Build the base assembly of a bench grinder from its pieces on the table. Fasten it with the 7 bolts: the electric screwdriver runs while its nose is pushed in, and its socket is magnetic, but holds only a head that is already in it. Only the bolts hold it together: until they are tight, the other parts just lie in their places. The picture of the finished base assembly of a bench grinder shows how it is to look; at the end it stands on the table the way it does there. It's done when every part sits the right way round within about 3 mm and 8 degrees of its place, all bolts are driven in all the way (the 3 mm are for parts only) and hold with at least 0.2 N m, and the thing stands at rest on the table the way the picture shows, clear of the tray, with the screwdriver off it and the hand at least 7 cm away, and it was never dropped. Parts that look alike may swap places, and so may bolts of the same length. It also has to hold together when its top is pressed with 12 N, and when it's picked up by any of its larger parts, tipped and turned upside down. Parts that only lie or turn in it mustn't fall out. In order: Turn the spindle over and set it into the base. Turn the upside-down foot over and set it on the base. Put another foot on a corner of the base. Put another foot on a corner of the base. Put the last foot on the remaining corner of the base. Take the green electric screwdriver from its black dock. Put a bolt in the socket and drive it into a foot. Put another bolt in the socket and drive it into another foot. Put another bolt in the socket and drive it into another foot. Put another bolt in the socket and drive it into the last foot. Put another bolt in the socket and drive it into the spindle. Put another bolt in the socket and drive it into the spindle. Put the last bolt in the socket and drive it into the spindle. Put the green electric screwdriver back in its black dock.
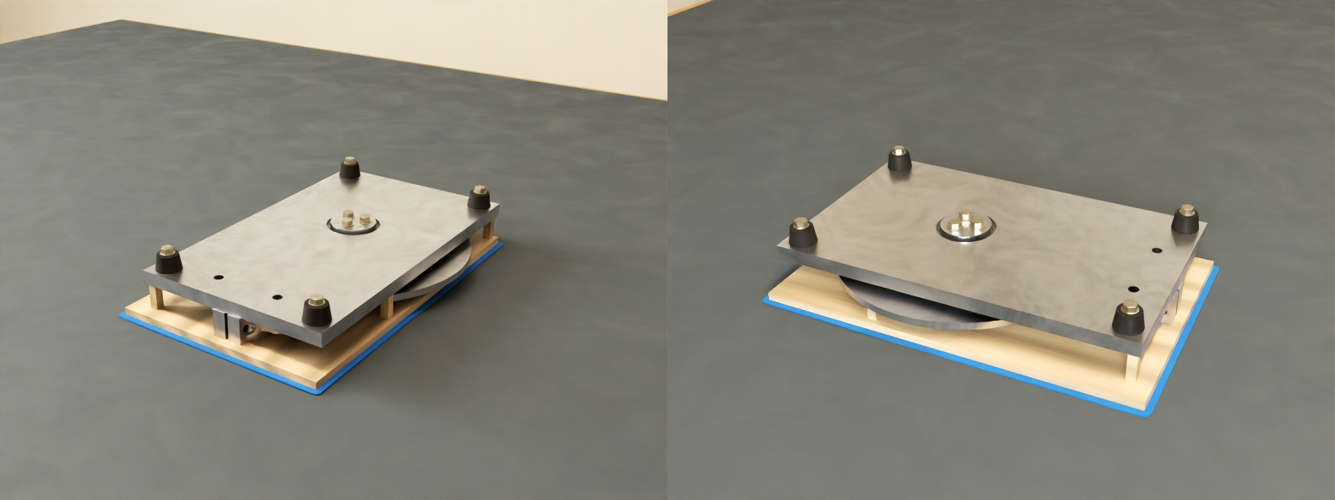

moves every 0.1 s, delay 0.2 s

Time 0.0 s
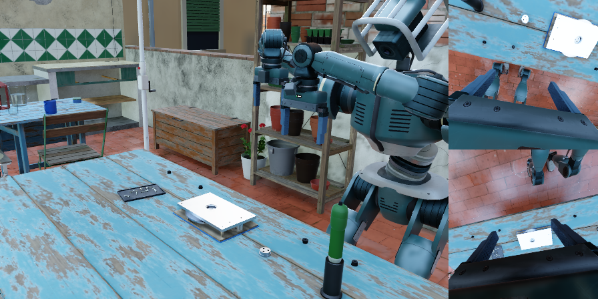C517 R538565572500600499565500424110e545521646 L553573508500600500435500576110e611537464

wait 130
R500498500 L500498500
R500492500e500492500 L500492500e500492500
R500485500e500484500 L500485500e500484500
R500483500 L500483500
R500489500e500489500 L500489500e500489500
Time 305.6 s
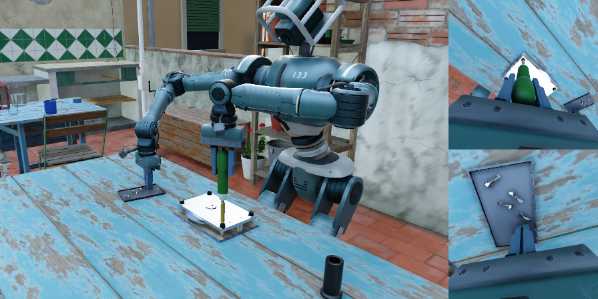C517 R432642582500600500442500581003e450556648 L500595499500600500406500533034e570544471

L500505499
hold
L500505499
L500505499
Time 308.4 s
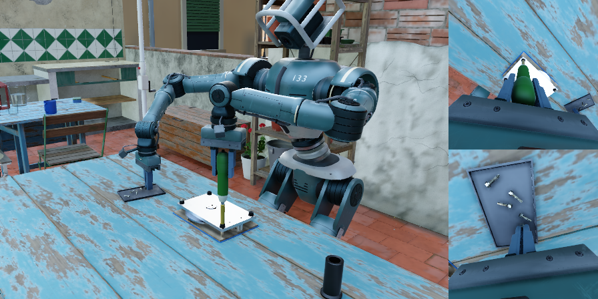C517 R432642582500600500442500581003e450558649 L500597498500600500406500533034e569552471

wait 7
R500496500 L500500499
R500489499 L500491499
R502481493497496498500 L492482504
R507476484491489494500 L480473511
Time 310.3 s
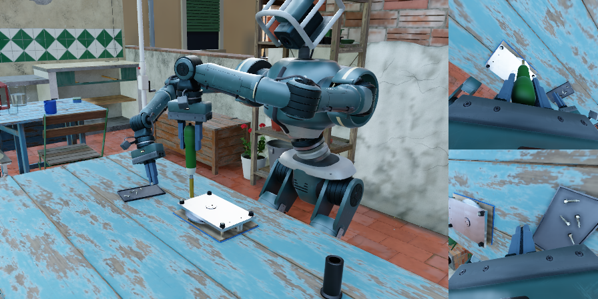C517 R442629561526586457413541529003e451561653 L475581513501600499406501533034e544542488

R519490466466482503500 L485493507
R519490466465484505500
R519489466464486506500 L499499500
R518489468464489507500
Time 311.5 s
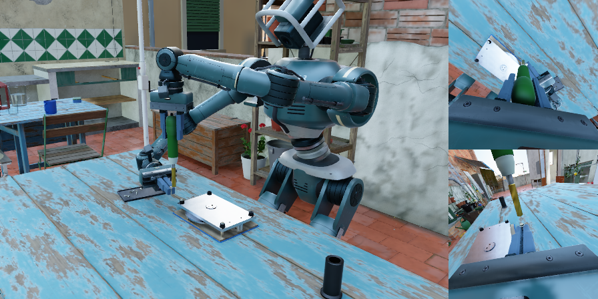C517 R462619522551513415414500449003e460593637 L464577519500600499406500533034e535538501

hold
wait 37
R502499497
R505498493
R507497491
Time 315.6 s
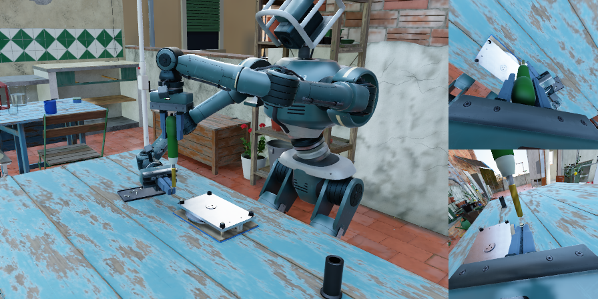C517 R462619522551514415414500449003e460593637 L464577519500600499406500533034e535538501

R507497491
R505498494
R502499497
R500499499
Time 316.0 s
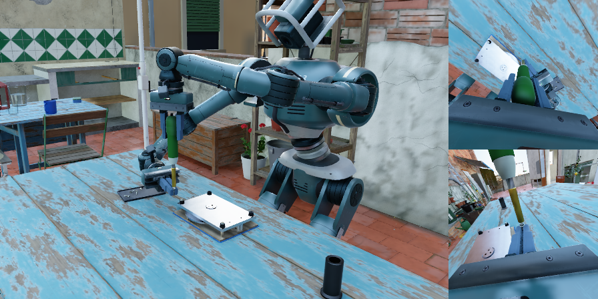C517 R464618519551514415414500449003e460593635 L464577519500600499406500533034e535538501

R500498500
hold
R500498501
hold
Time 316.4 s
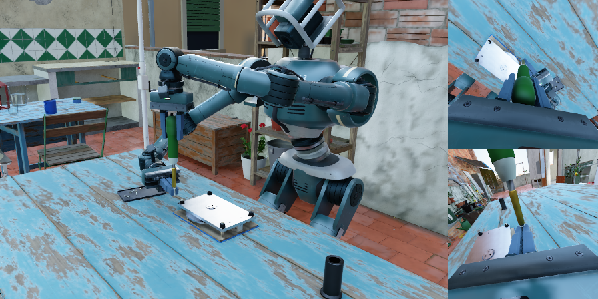C517 R464617518551514415414500449003e460593634 L464577519500600499406500533034e535538501

R499498500
R499498499
R501498499
R502498500
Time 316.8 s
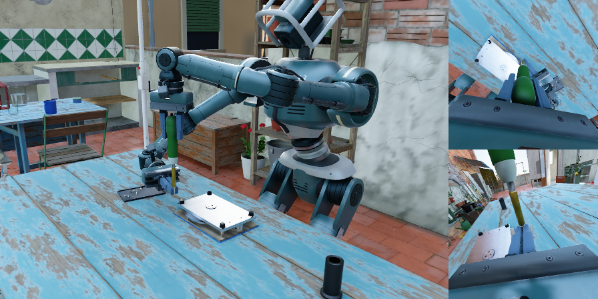C517 R464617518551514415414500449003e460593635 L464577519500600499406500533034e535538501

R501497501
R500497501
R499496500
hold
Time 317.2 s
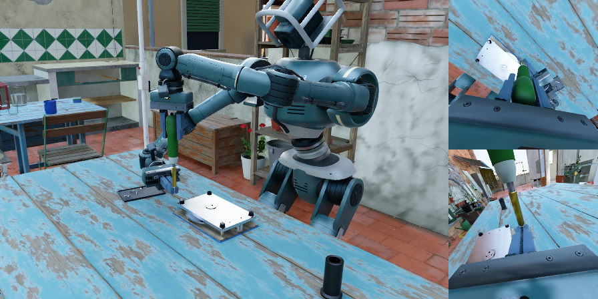C517 R464616518550514415414500449003e460593635 L464576519500600499406500533034e535538501

R500496500
R501496500
R501496500
R500496500
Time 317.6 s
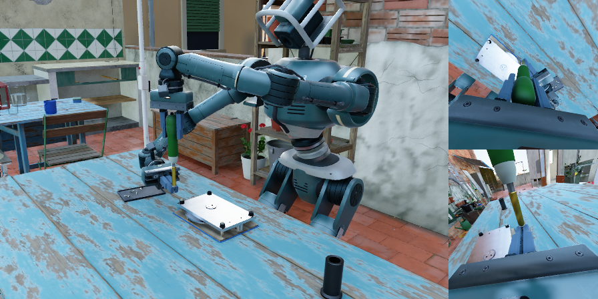C517 R464616518550514415414500449003e459592635 L464576519500600499406500533034e535538501

hold
hold
R501500500
hold
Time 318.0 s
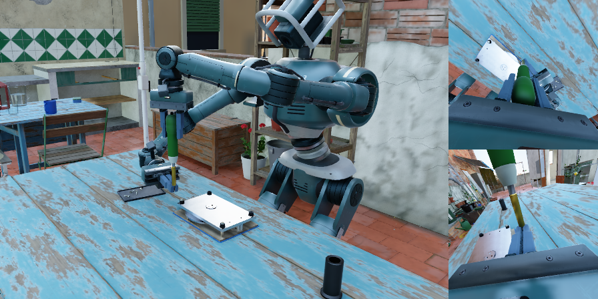C517 R464615518550514415414500449003e459592635 L464576519500600499406500533034e535538501

hold
hold
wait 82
R500500500500500500514
R500500500500500500512
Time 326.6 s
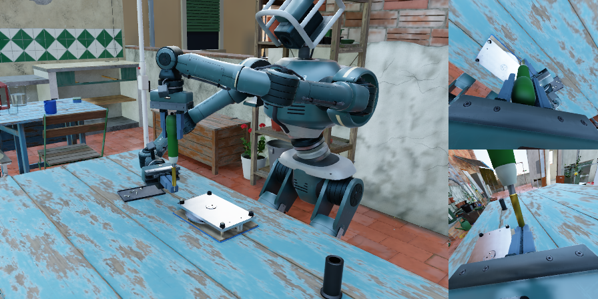C517 R464615518550514415414500449003e459592635 L464576519500600499406500533034e535538501

hold
hold
R497499504
R493498511
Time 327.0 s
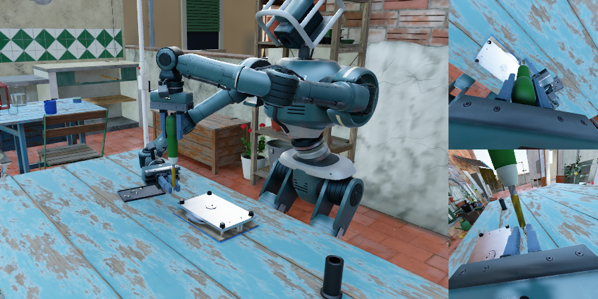C517 R464615518550514415414500449015e459592635 L464577519500600499406500533034e535538501

R485502521506500501509
R477508530517501502500
R473513537527503504500 L502499504
R471516543534506505500 L505500509
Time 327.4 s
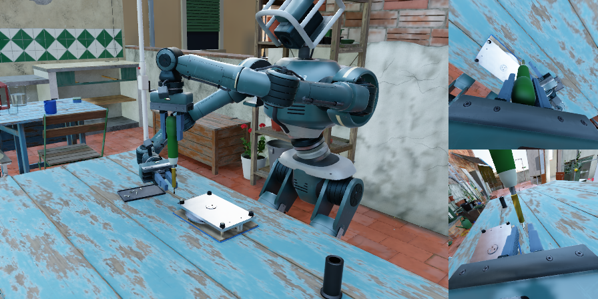C517 R460615525550520416414503449024e458590639 L464577519500600499406500533034e535538501

R470517548537508507500 L511502519
R470516551538510508500 L517504530
R470515551537512509500 L522506538
R468515550536513510500 L525507540500500500500e505497494
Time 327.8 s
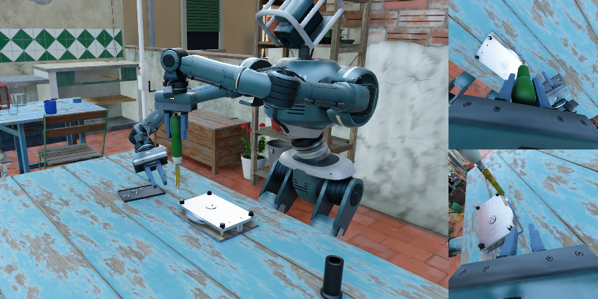C517 R448622544540561432409519464024e453572648 L468578524500600499406500533034e536539499

R467514549536514512500 L527507540
R467513548535515513500 L528506540
R470513545531515514500 L526507538
R474515541527514514500 L523509534
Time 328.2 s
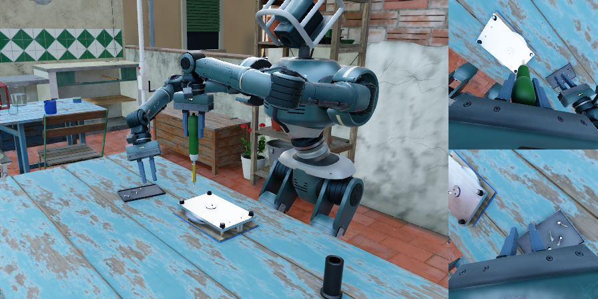C517 R436628566519593468402518493024e451560652 L479581541499600498406500533034e538539496

R483518530519510511500 L516512524
R492520515510505506500e498501492 L507515512
R498517504 L501512504
L500506500
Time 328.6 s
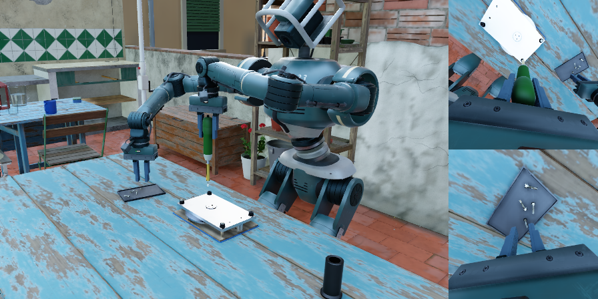C517 R427635581501600499401501515024e450557650 L488586553499600499406500533034e537541497

hold
hold
hold
hold
R500500500
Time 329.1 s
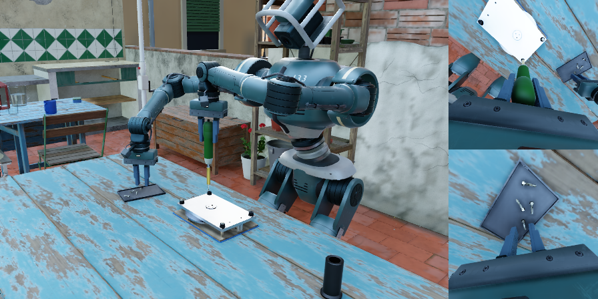C517 R427638581500600501401500515024e450558648 L488589553500600499406500533034e537543497

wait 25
R500500500500500500488
R500502501
R499505501
R499507502
R500507501
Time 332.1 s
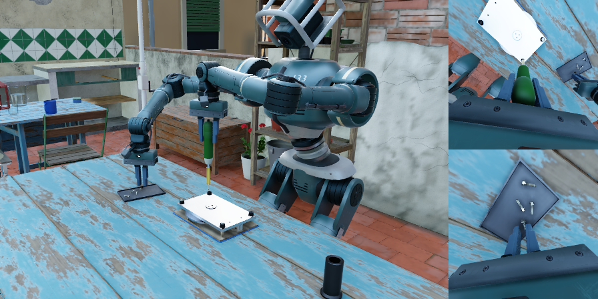C517 R427638582500600501401500515012e450558648 L488589553500600499406500533034e537543497

R500506501
R500504500
hold
hold
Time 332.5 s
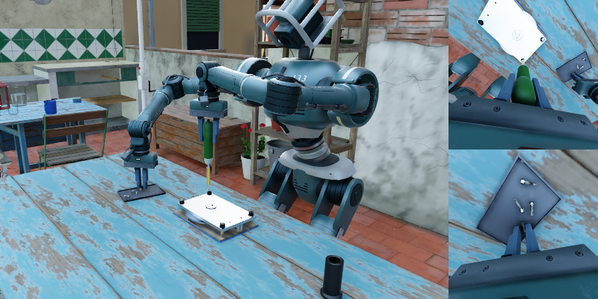C517 R426641582500600501401500515012e450559648 L488589553500600499406500533034e537543497

R500502500500500500488
hold
hold
hold
R503502499
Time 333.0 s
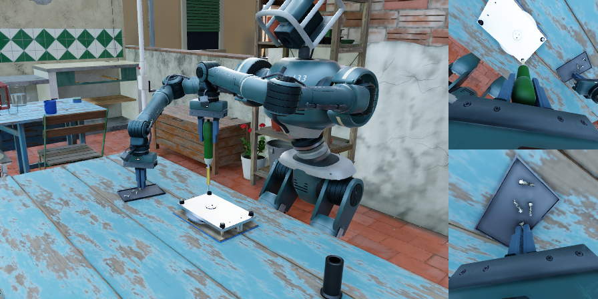C517 R426641582499600501401499515003e450559648 L488589553500600499406500533034e537543497

R502502497
R502502496
R502502496 L500499500
R502502496499500499514 L500499501
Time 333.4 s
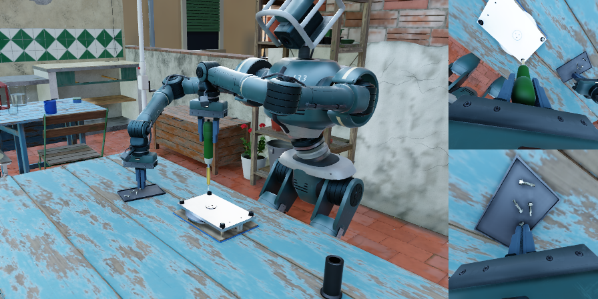C517 R426641582499600501401499515003e450559647 L488589553500600499406500533034e537543497

R502502497499500499505 L501500503
R501501498 L501501504
R500501497 L501502503
R500502496 L500503501
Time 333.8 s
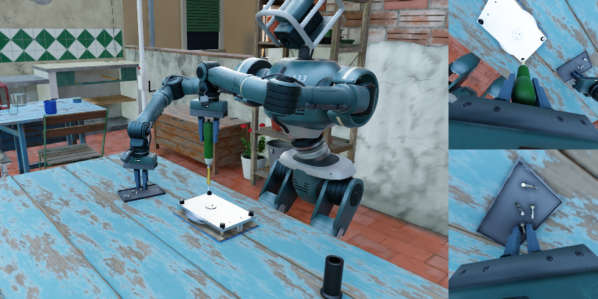C517 R426641581500600501401500515009e450559647 L488589554500600499406500533034e537543498

R500502497 L500503500
R500502498499500500494 L500503500
L500503499
L500503499
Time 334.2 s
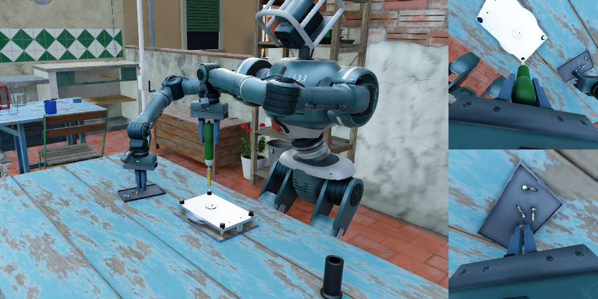C517 R426642580500600501401500515004e449560646 L488590555500600499406500533034e536543498

hold
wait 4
L499500500
L500502500
L501504500
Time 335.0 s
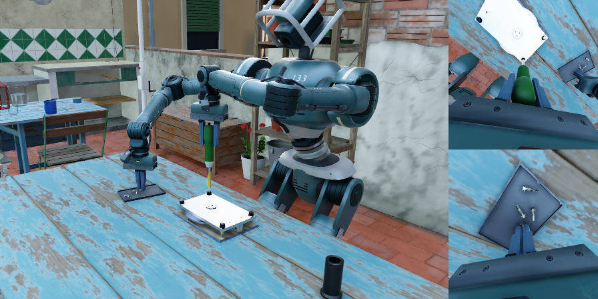C517 R426642580500600500401500515003e449560646 L488592554500600499406500533034e537544498

L501505500
L500505500
L499505500
L499505500
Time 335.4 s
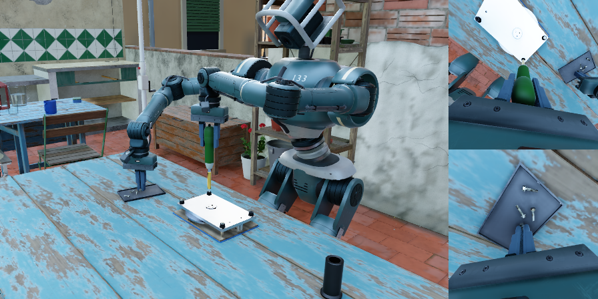C517 R426642580500600500401500515003e449560646 L489593554499600499406500533034e537545497

L500506500
hold
L499503500
hold
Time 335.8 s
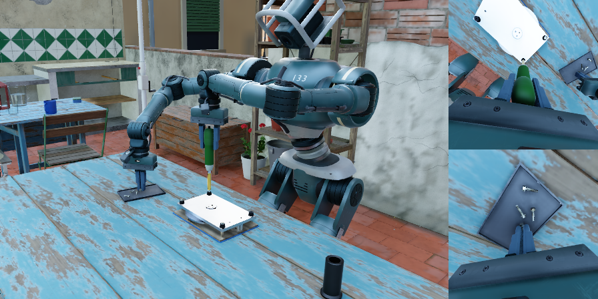C517 R426642580500600500401500515003e449560646 L489595554500600499406500533034e536546497

L499504499
L500504499
L501504499500500500500
L501504500
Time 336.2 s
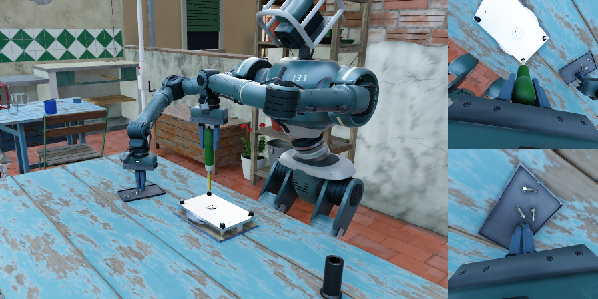C517 R426642580500600500401500515003e449560646 L488595554499600499406500533034e536546498

L500505500
L499504500
L498504499
hold
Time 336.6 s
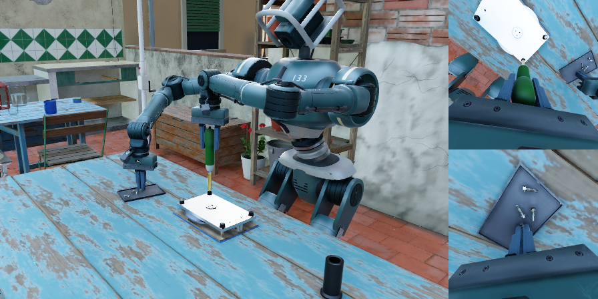C517 R426642580500600500401500515003e449560646 L489595555499600499406500533034e537546497

hold
L500504499
hold
L499504498
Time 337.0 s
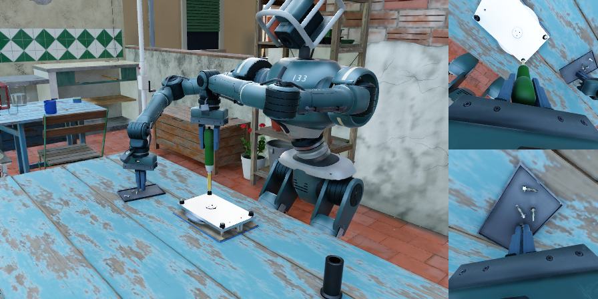C517 R426642580500600500401500515003e449560646 L489595555500600499406500533034e536546498

L499504498
hold
L499504499
L499505499
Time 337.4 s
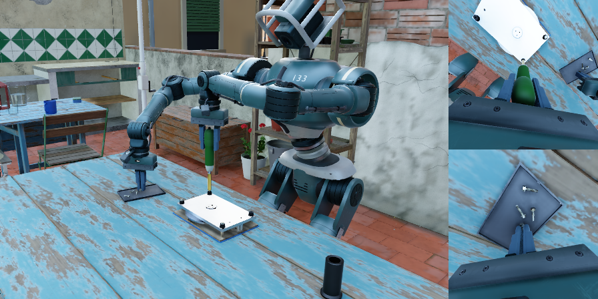C517 R426642580500600500401500515003e449560646 L489595555500600500406500533034e537546497

hold
hold
hold
hold
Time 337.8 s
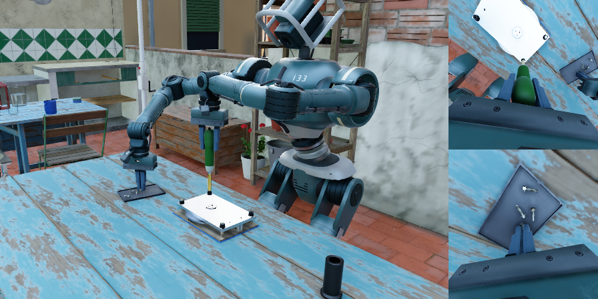C517 R426642579500600500401500515003e449560646 L489596555500600499406500533034e537546497

hold
L499504499
hold
L499504499
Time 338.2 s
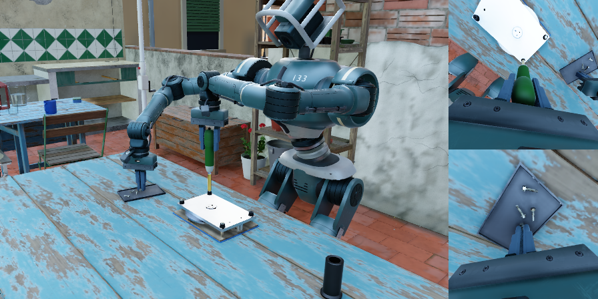C517 R426642579500600500401500515003e449560646 L489596555500600499406500533034e537546497

hold
L499505499
hold
hold
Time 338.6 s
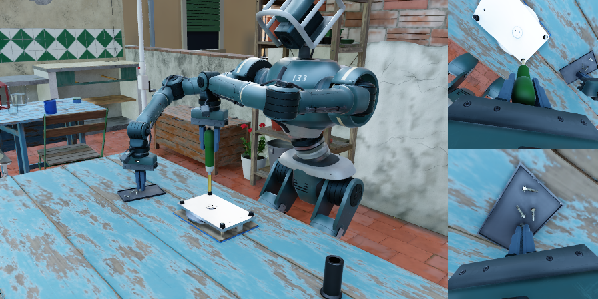C517 R426642579500600500401500515003e449560646 L489596555500600499406500533034e536546497

hold
hold
hold
hold
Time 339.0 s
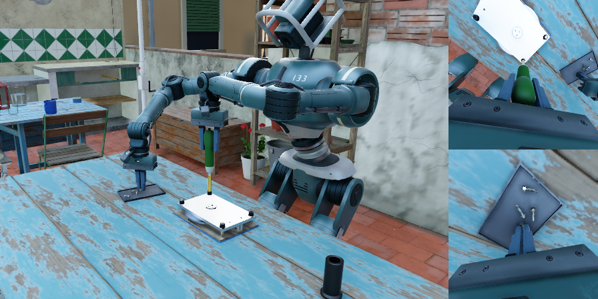C517 R426642579500600500401500515003e449560646 L489596555500600499406500533034e536547497

hold
hold
Le501495500
hold
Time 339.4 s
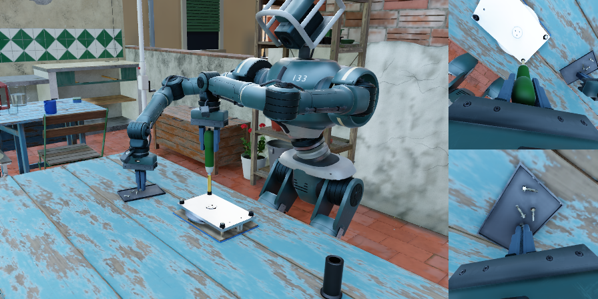C517 R426642579500600500401500515003e449560646 L489596555500600499406500533034e536547497

L500504499
hold
hold
L499504498
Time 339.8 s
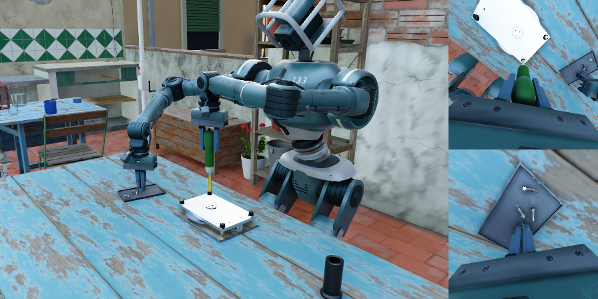C517 R426642579500600500401500515003e449561646 L489596555500600499406500533034e537545497

hold
L499505499
hold
hold
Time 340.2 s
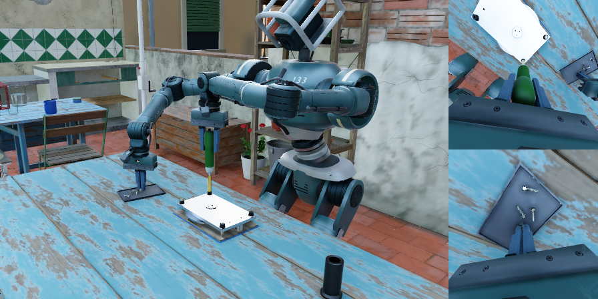C517 R426642579500600500401500515003e449561646 L489597555500600500406500533034e537545497

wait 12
L499502499
L500494499
R500499501 L498485496
R500492501 L490478485
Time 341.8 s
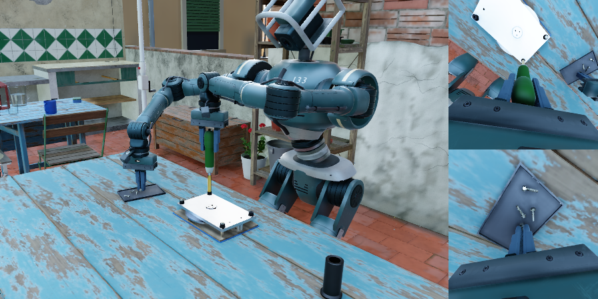C517 R426642579500600500401500515003e449561646 L489596555500600499406500533034e537545497

R502483496498498499500 L483473474
R509477484491494494500 L477476465
R518477472482490489500 L474480460
R527483462474486486500 L472482457
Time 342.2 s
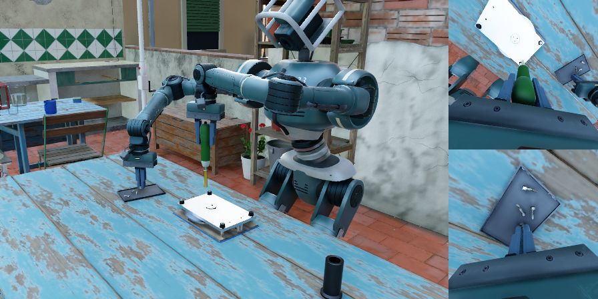C517 R427638579501600499401501514003e450559647 L485588549499600499406500533034e538541497

R532487455468484485500 L473483457
R532488453465485486500 L474485459
R530486453463486488500 L477487463
R531485454462487489500 L482490473
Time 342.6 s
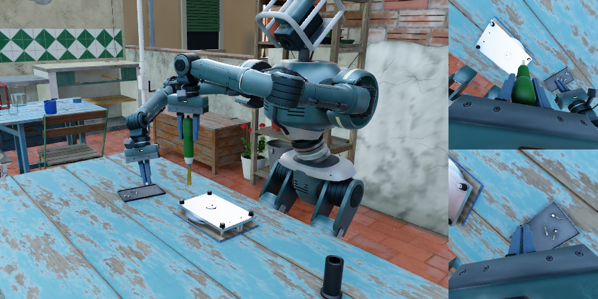C517 R436630563521592467402519491003e451562650 L473581532500600499406500533034e538538497

R532485454461488491500 L488494483
R531486455460490492500 L494497493
R529487458461493493500
R526488463467496494500 L500499500
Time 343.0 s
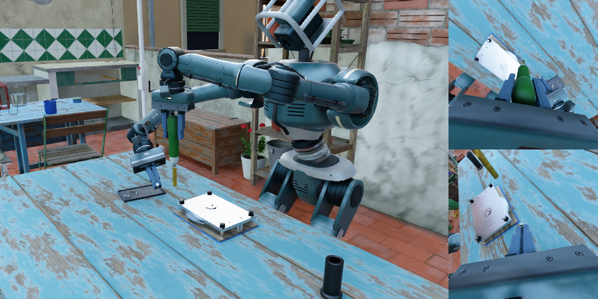C517 R449624543542558430410519461003e453573649 L464577520500600499406500533034e536536501

R522490468475498496500e514533479
R517494475486499498500
R512498482
R506500491
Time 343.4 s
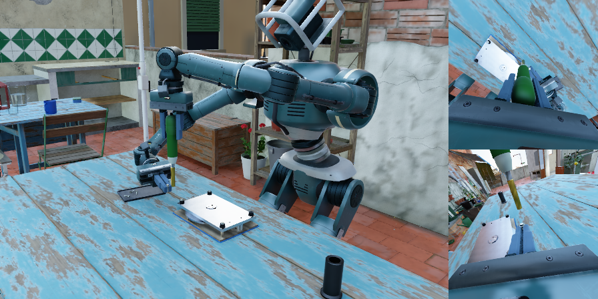C517 R459619527551517415414503449003e458591641 L464576519499600499406500533034e536536501

hold
hold
hold
hold
hold
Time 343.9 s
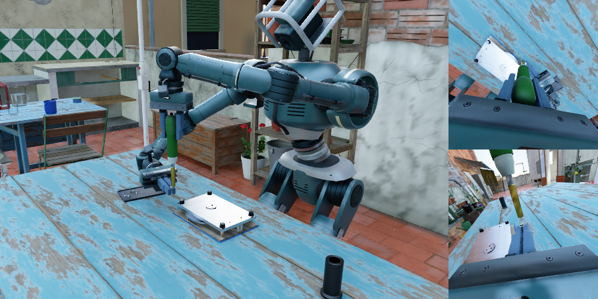C517 R462619522551513415414501449003e459593637 L464577519499600499406500533034e536536501

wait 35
R501498498
R503496494
R505496492
R505498493
R503499495
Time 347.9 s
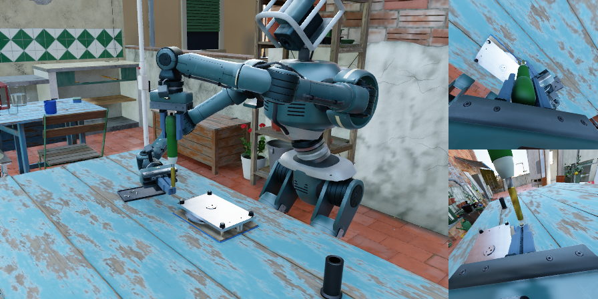C517 R463618520551513415414501449003e459593636 L464577519499600499406500533034e536536501

R501498497
R500498499
R501498500
R500498501
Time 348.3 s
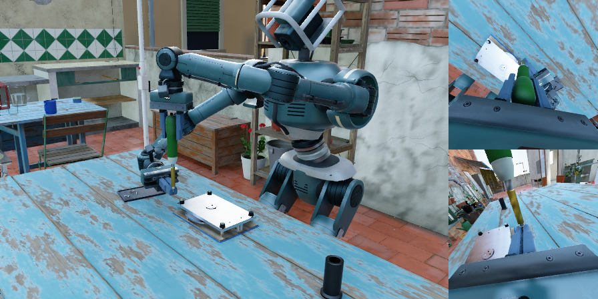C517 R464617518551513415414501449003e459593634 L464577519499600499406500533034e536536501

R500498502
R499498502
R499498500
R499498499
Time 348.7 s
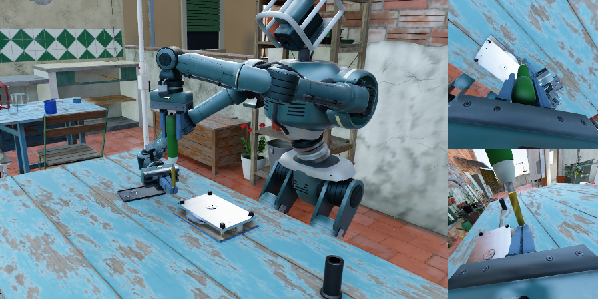C517 R464616519551514415414501449003e459593635 L464576519499600499406500533034e536536501

R500497498
R501497500499500500500
R501497501
R500497501
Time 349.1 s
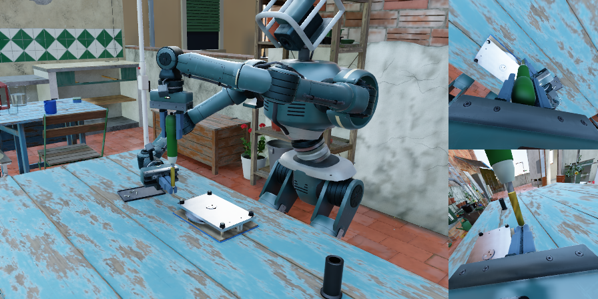C517 R464616518551514415414501449003e459593635 L464576519499600499406499533034e536536501

R499496500
hold
R500496500
hold
